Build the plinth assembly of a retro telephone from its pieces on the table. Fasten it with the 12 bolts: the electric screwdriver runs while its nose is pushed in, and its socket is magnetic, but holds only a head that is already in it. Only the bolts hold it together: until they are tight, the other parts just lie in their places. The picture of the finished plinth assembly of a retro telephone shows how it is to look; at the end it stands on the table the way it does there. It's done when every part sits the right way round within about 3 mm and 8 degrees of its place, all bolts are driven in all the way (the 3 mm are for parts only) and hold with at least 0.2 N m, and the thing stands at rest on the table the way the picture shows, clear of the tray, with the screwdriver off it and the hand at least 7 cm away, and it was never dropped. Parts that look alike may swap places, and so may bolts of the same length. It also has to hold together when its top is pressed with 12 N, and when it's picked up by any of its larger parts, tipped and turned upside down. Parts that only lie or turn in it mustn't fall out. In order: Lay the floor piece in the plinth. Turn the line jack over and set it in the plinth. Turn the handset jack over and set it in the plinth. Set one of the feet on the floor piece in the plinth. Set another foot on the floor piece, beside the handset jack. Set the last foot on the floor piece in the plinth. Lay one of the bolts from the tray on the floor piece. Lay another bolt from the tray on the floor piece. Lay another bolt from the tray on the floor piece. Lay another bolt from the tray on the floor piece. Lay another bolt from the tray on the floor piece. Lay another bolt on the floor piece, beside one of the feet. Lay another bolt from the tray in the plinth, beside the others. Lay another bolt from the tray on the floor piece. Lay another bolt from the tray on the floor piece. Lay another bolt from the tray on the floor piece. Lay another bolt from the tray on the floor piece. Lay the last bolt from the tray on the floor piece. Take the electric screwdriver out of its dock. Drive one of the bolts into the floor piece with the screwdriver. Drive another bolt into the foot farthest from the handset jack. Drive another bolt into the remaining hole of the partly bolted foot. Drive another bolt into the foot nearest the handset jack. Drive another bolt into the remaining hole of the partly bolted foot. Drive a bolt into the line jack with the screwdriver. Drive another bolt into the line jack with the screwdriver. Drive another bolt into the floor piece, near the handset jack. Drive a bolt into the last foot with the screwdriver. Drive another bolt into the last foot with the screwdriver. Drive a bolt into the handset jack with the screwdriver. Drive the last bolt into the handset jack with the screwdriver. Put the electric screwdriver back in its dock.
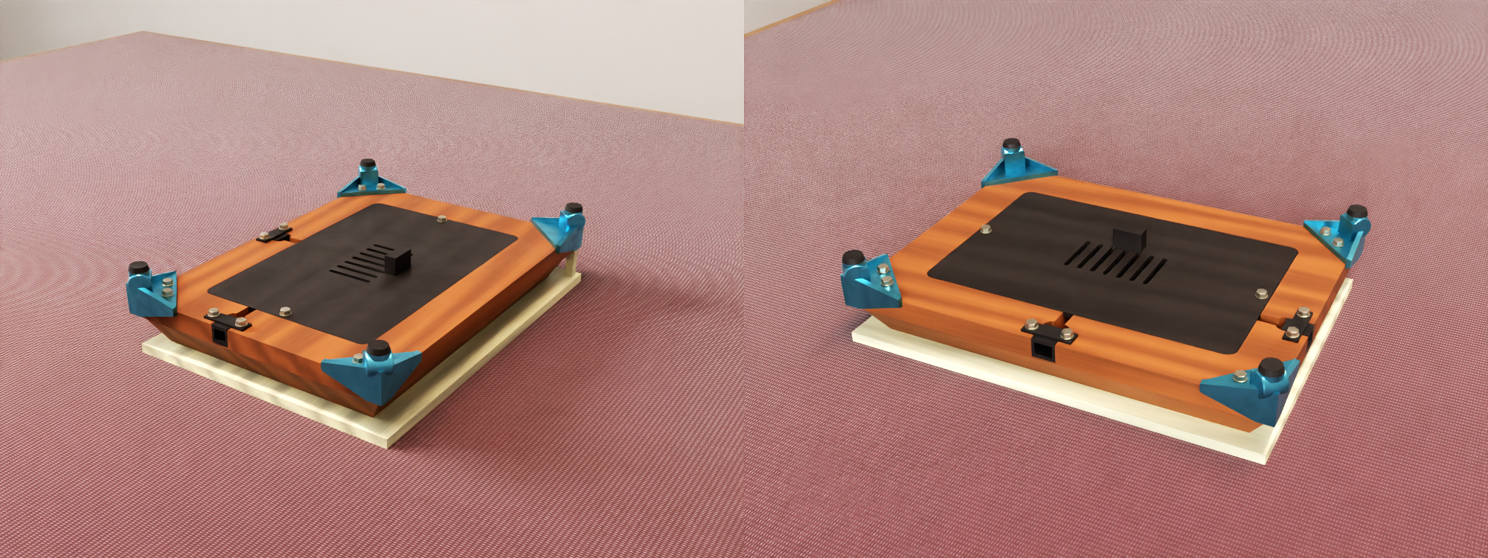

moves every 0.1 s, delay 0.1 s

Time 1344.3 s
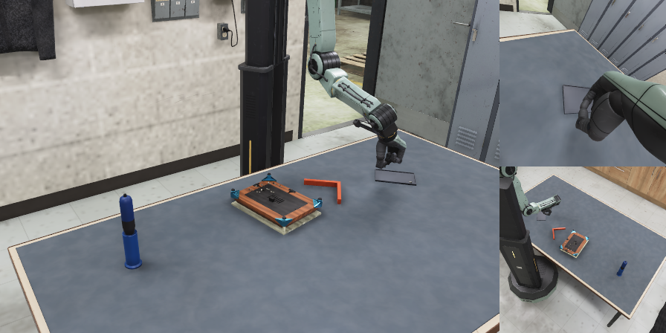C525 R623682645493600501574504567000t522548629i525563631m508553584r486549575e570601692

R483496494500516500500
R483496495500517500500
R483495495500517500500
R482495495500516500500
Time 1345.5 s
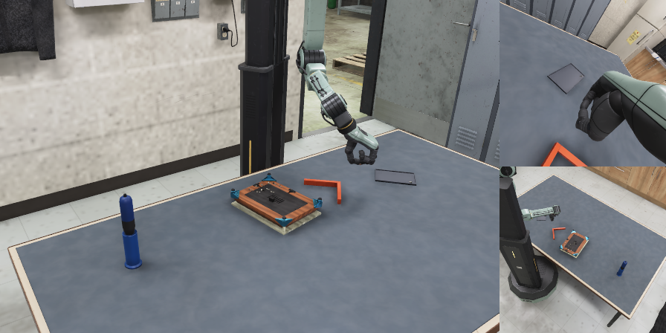C525 R600676638499600506600502495000t522548629i525563631m508553584r486549575e561602713

R482497494499516500500
R482497495499517500500
R483498495500517500500
R483498496500516500500
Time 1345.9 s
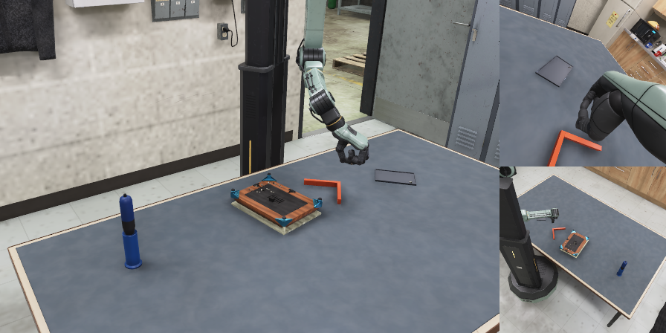C525 R592675635501600506595501470000t522548629i525563631m508553584r486549575e562601720

R482498496499516500500
R482498495499517501500
R483498495500517501500
R483497495500517500500
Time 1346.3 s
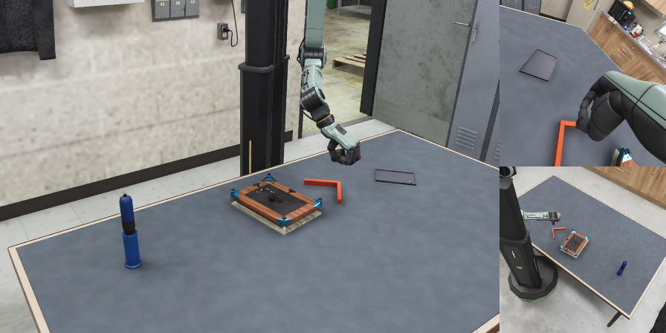C525 R585674633503600505585500447000t522548629i525563631m508553584r486549575e564600725

R482498496500517500500
R482499495499516501500
R483499495499516501500
R483499495499517500500
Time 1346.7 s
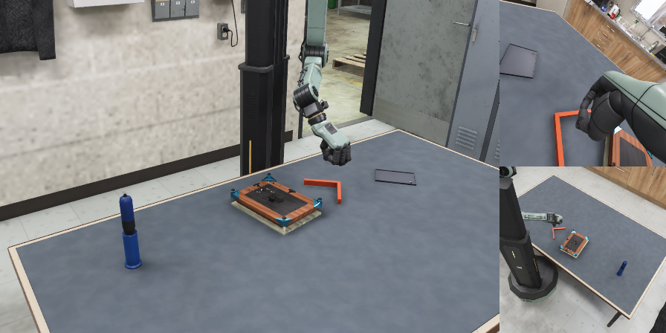C525 R577673631505600504568500427000t522548629i525563631m508553584r486549575e567599729

R482499494499517500500
R482499495500516500500
R482500495500516501500
R482500495499517501500
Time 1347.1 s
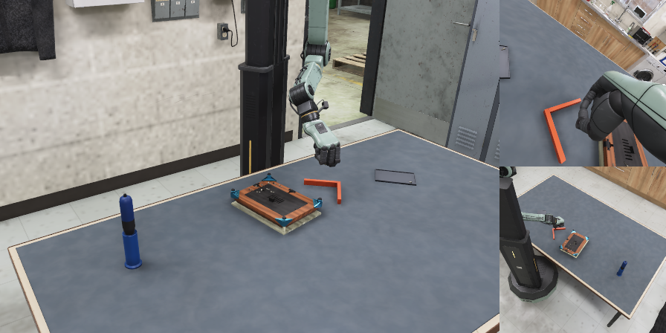C525 R570673628506600502547499412000t522548629i525563631m508553584r486549575e569599732

R483500494499517501500
R483500494499517500500
R483500495499517500500
R483501495500517501500
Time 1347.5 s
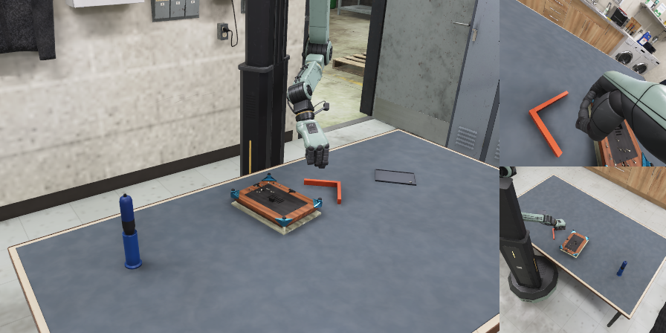C525 R562673625507600499523498403000t522548629i525563631m508553584r486549575e571598733

R483501495500516501500
R482501495499516501500
R483501495499517501500
R484501495500517501500
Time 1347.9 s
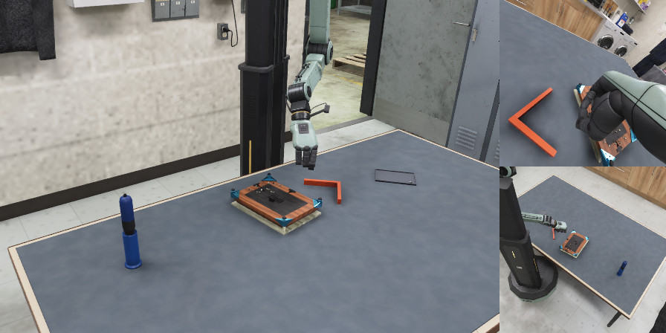C525 R554673623506600497497497400000t522548629i525563631m508553584r486549575e571598734

R483502495500517501500
R482502495499517501500
R482502495499517501500
R483503494500517501500
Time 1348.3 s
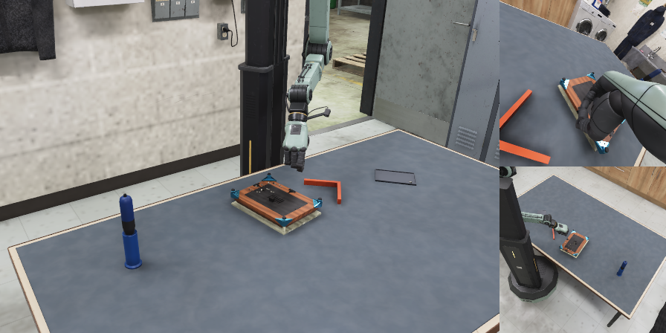C525 R546674620505600495471497404000t522548629i525563631m508553584r486549575e570598733

R483505494500516501500
R483505495500516501500
R484506495500517501500
R484508495500517501500t501501499
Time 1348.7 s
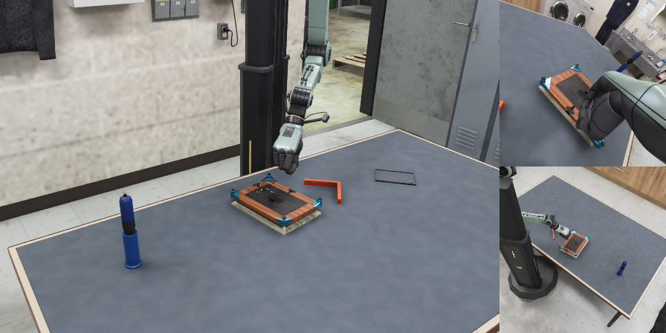C525 R538675618504600493448496415000t522548629i525563631m508553584r486549575e569599730

R484509494500516501500
R486512496500514501500
R490514497500510501500
R495511499500505501500i500499500
